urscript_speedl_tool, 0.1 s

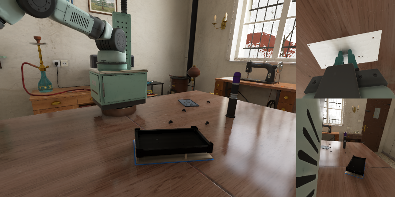R -514 294 352, 0 100 0, -39 0 92, 17. Camera 307, 0 27 96, 100 -2 0

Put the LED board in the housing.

speedl(in_tool([0.000, 0.000, 0.000, 0.00, 0.00, 0.00]), a=5)
rq_move(225)
